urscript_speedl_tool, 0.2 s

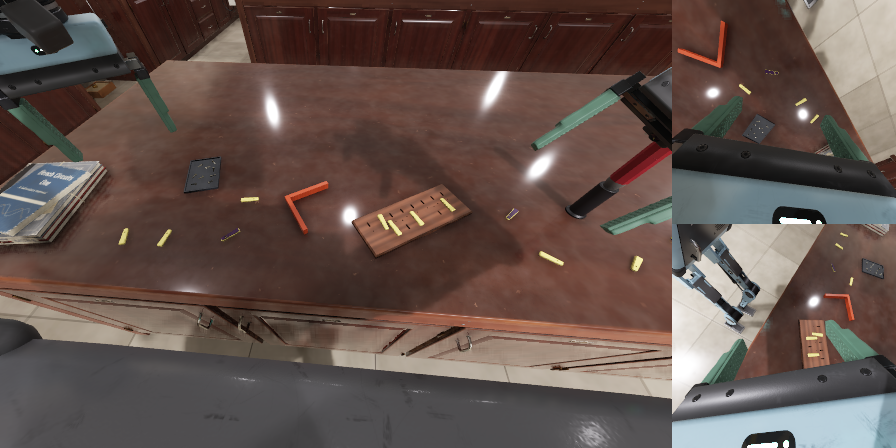R 282 184 195, -67 74 -12, -52 -35 78, 110. L -302 188 292, 0 100 0, -81 0 -59, 110. Base. Head 5 54. Camera 493, 0 81 59, 100 0 0

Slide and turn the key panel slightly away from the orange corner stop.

speedl(in_tool([-0.095, -0.014, -0.012, 0.47, -0.70, -0.16]), a=5) # right
rq_move(0) # right
speedl(in_tool([0.000, 0.000, 0.000, 0.00, 0.00, 0.00]), a=5) # left
rq_move(0) # left
set_base([0.000, 0.000, 0.00])
set_head([0.00, 0.00])
